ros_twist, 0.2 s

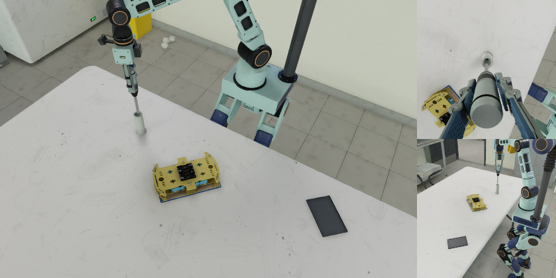R 446 -299 1038, 0 0 -100, -87 -50 0, 34. Base. Camera 1087 396 1830, -55 -31 -77, -52 85 3

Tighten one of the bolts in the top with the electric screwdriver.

twist: {linear: {x: 0.023, y: 0.120, z: 0.023}, angular: {x: 0.00, y: 0.00, z: 0.00}}
gripper: {position: 0.020}
cmd_vel: {linear: {x: 0.000, y: 0.000}, angular: {z: 0.00}}
